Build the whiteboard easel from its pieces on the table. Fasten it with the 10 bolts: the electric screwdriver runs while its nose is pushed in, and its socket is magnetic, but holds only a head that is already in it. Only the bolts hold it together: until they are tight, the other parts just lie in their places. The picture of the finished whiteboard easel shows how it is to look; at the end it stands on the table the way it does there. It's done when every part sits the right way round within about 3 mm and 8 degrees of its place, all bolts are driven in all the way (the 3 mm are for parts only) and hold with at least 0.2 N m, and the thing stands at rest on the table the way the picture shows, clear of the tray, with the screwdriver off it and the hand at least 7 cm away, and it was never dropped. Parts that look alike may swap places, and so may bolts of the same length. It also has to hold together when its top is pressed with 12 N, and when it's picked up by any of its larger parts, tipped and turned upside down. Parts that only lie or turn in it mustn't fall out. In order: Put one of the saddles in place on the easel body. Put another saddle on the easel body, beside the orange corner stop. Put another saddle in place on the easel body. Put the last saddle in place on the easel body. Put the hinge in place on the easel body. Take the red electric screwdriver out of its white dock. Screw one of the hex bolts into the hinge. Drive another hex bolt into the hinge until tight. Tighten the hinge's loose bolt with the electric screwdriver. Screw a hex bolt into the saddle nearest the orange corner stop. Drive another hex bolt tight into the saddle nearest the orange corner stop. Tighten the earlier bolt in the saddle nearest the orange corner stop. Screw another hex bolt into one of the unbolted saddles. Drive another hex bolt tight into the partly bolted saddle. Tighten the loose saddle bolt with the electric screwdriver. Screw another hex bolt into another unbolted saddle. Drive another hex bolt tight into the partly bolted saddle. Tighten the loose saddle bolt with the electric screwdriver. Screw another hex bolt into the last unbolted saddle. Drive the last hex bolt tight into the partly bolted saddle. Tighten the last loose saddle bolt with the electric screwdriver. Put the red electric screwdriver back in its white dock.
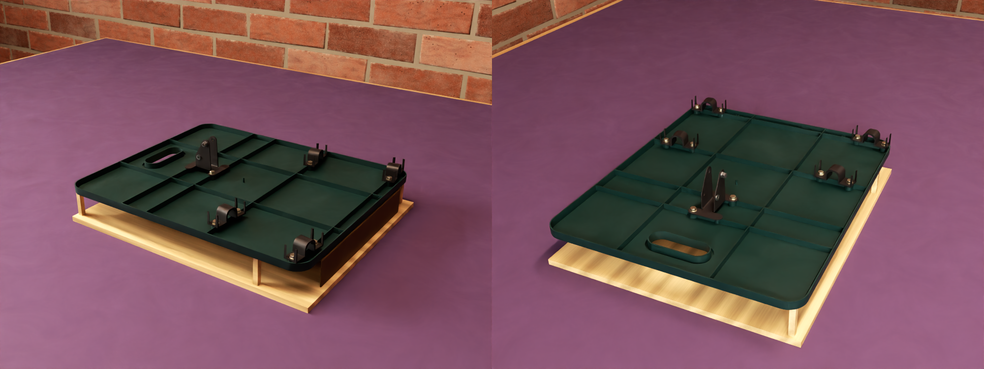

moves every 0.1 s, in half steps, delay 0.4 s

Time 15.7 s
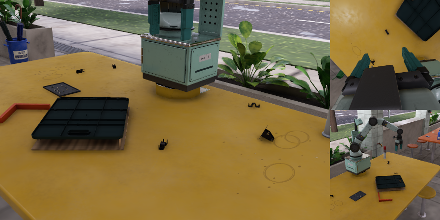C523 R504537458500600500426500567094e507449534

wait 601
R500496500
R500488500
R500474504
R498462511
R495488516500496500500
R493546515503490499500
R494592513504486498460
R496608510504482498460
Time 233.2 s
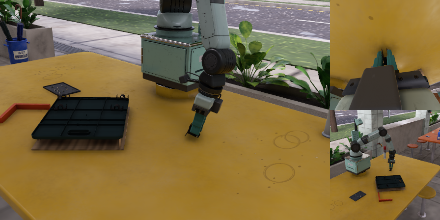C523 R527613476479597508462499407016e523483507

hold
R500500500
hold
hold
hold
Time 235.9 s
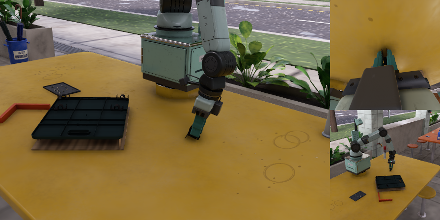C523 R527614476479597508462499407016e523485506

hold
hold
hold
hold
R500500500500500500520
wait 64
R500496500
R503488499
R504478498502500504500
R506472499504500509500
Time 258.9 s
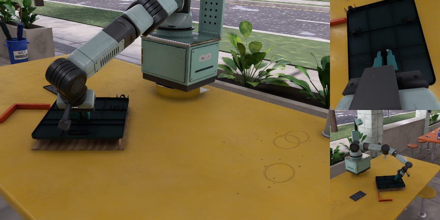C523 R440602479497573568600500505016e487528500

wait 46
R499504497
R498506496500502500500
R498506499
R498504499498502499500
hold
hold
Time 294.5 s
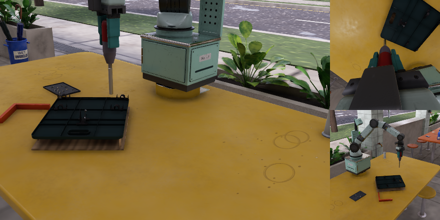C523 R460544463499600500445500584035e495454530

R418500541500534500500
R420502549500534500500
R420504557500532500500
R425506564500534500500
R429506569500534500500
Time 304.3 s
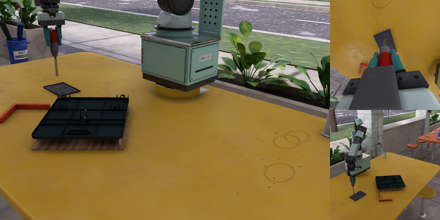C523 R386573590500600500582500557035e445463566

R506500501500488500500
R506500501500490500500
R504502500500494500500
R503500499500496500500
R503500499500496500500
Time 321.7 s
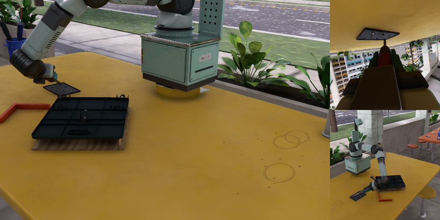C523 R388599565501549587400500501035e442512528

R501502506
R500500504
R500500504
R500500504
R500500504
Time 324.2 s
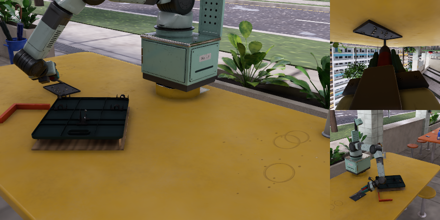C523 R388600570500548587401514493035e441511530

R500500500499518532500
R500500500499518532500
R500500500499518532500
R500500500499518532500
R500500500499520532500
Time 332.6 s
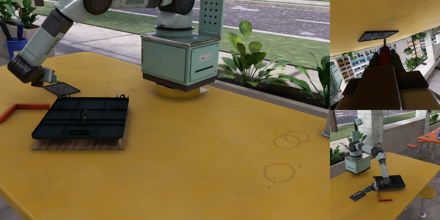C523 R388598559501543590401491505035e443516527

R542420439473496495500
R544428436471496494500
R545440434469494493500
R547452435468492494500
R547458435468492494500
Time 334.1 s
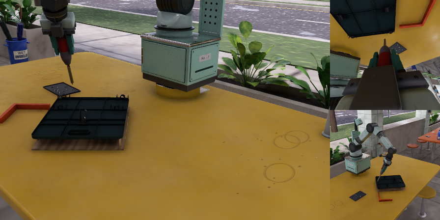C523 R422561511499594535401503488035e469458539

R547504440473490498500
R545510438478492498500
R537514443487494499500
R530514451492496497500
R521512466
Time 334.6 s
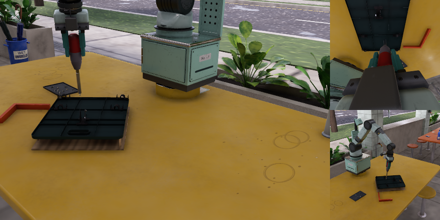C523 R435560496499600507403501477035e473452544

R515510476
R509510485499500502500
R504510493
R501510498
R498506499
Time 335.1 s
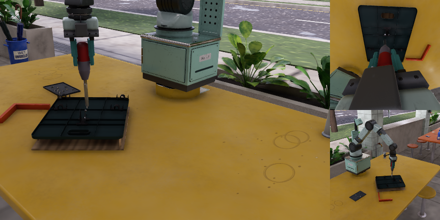C523 R442564485500600500404500474035e474455540

R498502499
R498502499
hold
hold
hold
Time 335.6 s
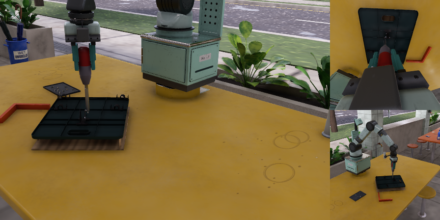C523 R443567483500600500403499474035e474456538

hold
hold
hold
hold
hold
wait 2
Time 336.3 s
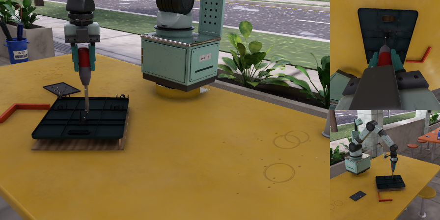C523 R443567483499600500403499474035e473456538

hold
hold
hold
hold
hold
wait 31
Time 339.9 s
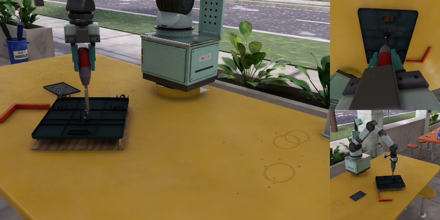C523 R443567483500600500403499474035e473456538

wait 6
R500500500
R501506498
R501512498
R501512498
R500510500
R500508500
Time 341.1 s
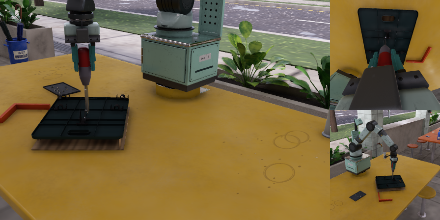C523 R443567483499600500403499474035e473456538

hold
R500500500
hold
hold
hold
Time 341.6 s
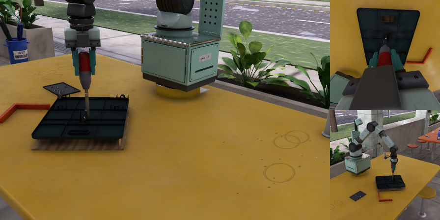C523 R443571483500600500403499474035e473458536

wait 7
R500500500
R500502500
R500502500
R500502500
hold
R500500500
hold
hold
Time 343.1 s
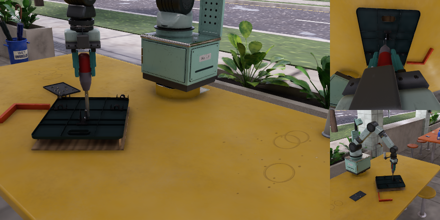C523 R443571483500600500403499474035e472458536

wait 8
R500500500
R502502501
R502502501
R500502500
R502500501
hold
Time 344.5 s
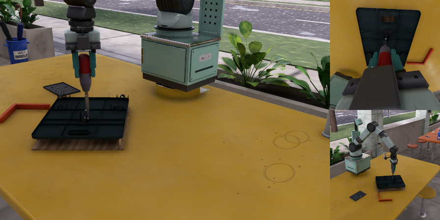C523 R443572483500600500403499474035e472458536

R501500503
R497500501
R496500500
R498500496
R500500496
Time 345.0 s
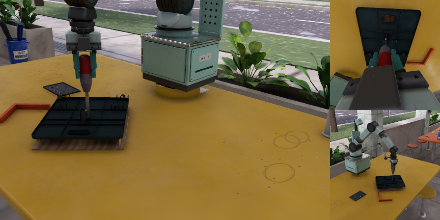C523 R443572483499600500404499474035e472458536

R504500498
hold
R502500501
R499500502
hold
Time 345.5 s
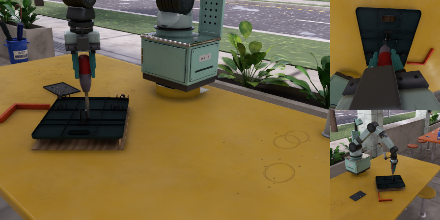C523 R443572483499600501403500474035e472459535

hold
hold
Re487502506
hold
hold
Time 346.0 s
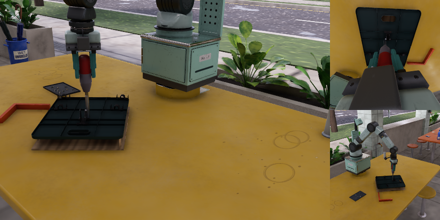C523 R443572483499600500403499474035e472458536

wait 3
R500502500
R500504500
R500506500
R500508500
hold
R500506500
hold
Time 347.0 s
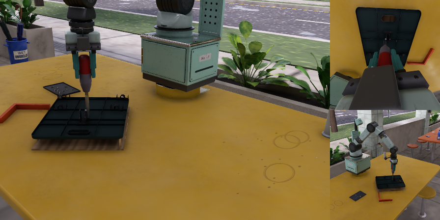C523 R443573483499600500403499474035e470459537

R500508500
hold
hold
hold
hold
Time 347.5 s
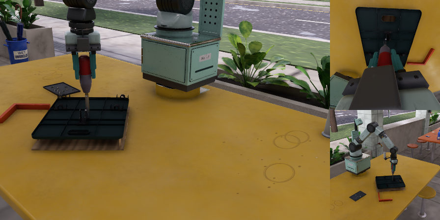C523 R443573483500600500403500474035e470459536

hold
hold
R500506500
hold
hold
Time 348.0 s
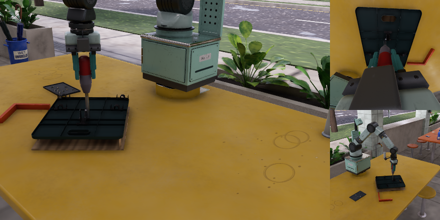C523 R443573483500600500403500474035e470459536

R500502500
R500500500
R500500500
R500500500
hold
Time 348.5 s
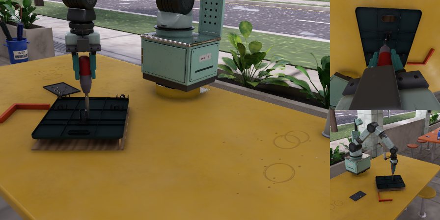C523 R443573483500600500403500474035e470459536

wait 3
Re492500505
hold
R500500500
hold
hold
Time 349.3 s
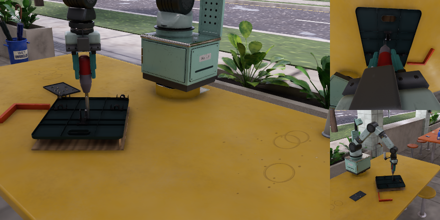C523 R443573483500600500403500474035e470459537

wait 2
R502502501499500502500
R506502501499500506500
R514502504497500512500
R520502505496500518500
R525504506496500521500
R526504504496500521500
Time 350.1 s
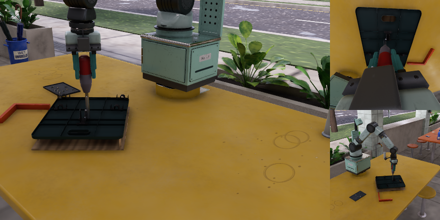C523 R443573483498600500404498474035e471458537

R526506504496500521500
R525506506496500521500
R526508507496500521500
R526510507496500521500
R525512506496500521500
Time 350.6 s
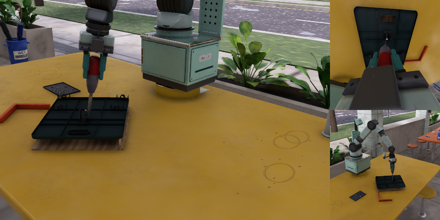C523 R449574485480598496406480474035e486454534

R525512506497500520500
R523512505497500517500
R518512504498500515500
R512506503499500509500
R506500501
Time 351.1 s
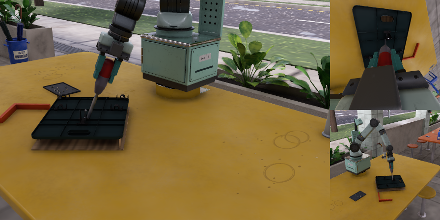C523 R456576486459591491412458476035e511455527

R500496500
R500492500
R500490500
R500490500
R500492500
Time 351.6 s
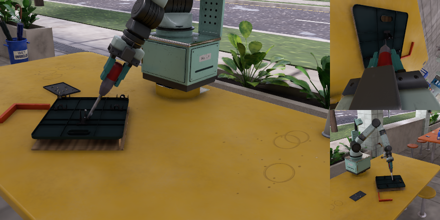C523 R459577487451586490417450476035e522459524

hold
hold
hold
hold
hold
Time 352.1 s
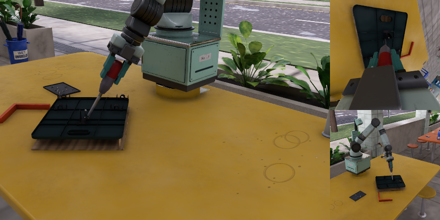C523 R459575487451587490417450476035e521457525

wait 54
R500496500
R500488500
R497482508500502500500
R492476521498504499500
R482474536499508497500
R469472554499516494500
R457472565495524492500
R451474568495532490500
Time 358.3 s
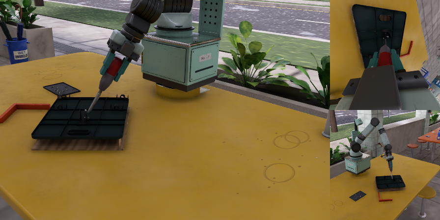C523 R458572489451587490416450478035e520454528

R448480565494536487500
R446484565494538487500
R444486569494540487500
R446488568494540487500
R448490569494540487500
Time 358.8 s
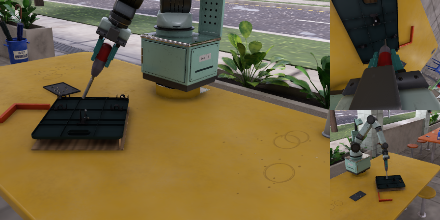C523 R447566505457590498409457500035e507446539

R449492572493540489500
R449492572493540489500
R448494573493540489500
R447496571492538490500
R448496573492540490500
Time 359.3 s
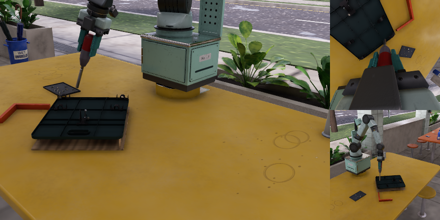C523 R433563524470595506412470537035e491442549

R447498578493540489500
R447500578493540489500
R447500582492540490500
R447502585492540490500
R449506583492540490500
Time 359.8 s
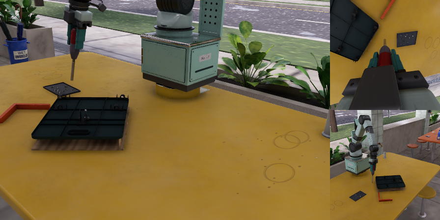C523 R419562544483598508429483569035e478443558

R447510585492540490500
R450516582493536493500
R452524581494530494500
R459526574496522495500
R470524559497514498500
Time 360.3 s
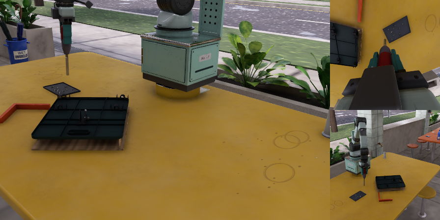C523 R405564566495600504459495591035e464447568

R481518542
R488514528500502500500
R492512516
R495512509
R498510503
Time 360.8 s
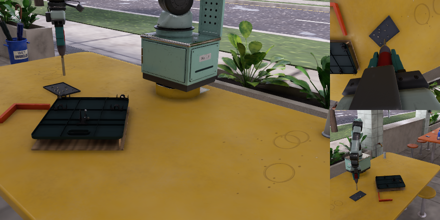C523 R395570584499600500476500597035e452454576

R500506500
R501502498
R501502498
hold
hold
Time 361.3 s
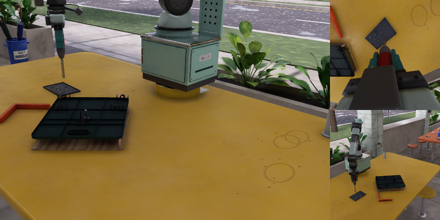C523 R394574586500600500476500597035e449456577

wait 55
R500506500
R501516498
R501526498
R503532499
R503528499
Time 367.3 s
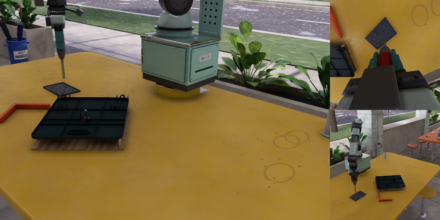C523 R394575586500600500476500597035e449456577

R503520499
R500514500
R500510500
R500504500
R500504500
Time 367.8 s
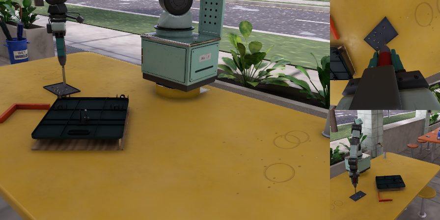C523 R394582586500600500476500597035e445460577

R498504503500492500500
R496504507500482500500
R494502513500470500500
R491502518502458501500
R488502523502452501500
R485504524502446501500
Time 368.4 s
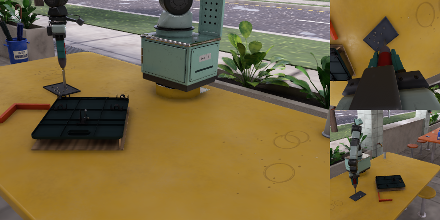C523 R394583586500600500472500596035e444461578

R487504525500442500500
R487502525500444500500e492508528
R486502527502446501500
R486502522502448501500
R488502519502456501500
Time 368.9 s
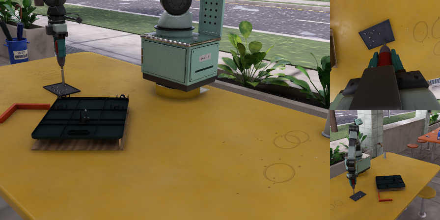C523 R391583591500600500436500576035e442462586

R491504518502464501500
R495502511500478500500
R499498506500490500500
R497494498501496498500
R493488493506496494500
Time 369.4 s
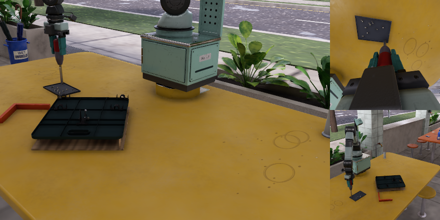C523 R388583596500600500410500543035e441463591

R482488480512490484500
R473496464521484473500
R468508450536480468500
R470516434548478471500
R481526420559476477500
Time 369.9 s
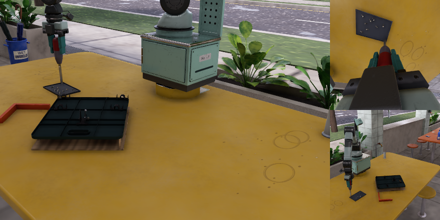C523 R387582597503600502405502532035e440465590

R495534417563476485500
R508540423564476495500
R517540435561478505500
R521536447550480510500
R522530460539484510500
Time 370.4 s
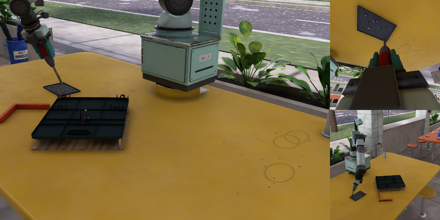C523 R380586581523587544403517518035e431489558

R520522475527488510500
R514516485519492507500
R512512488513494506500
R510508492511496505500
R506506494507496504500
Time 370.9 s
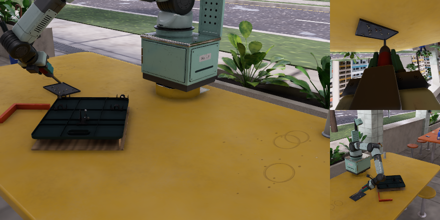C523 R385595566508558581400506506035e439508533

R505506496503498502500
R502504497
R499504497503500499500
hold
hold
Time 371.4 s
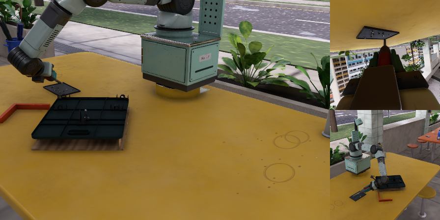C523 R387598563501550587400500501035e442512528

hold
hold
hold
hold
hold
hold
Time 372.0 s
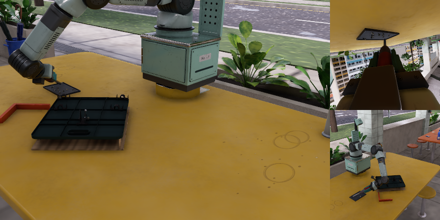C523 R387599563502549587400501501035e442513528

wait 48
R501500503
R501500506
R499500509
R499500513
R499502516
R501504514
R500504512
R500504507
R501502506
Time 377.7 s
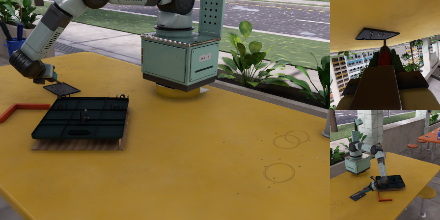C523 R387600566502549587400501501035e441513529

R500500504
R500500504
R501500503
R501500503
R501500503
